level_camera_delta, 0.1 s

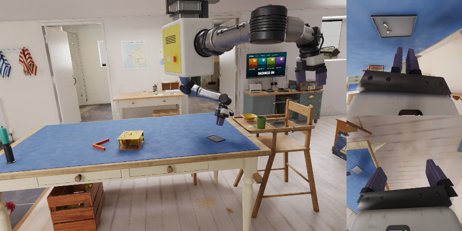R 558 134 927, 17 98 3, 19 0 -98, 94. L 295 475 1484, -30 90 -33, 42 -18 -89, 12. Base. Camera 587, -1 26 97, 100 5 0

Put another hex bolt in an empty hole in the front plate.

R500500500 L502507514495490514500
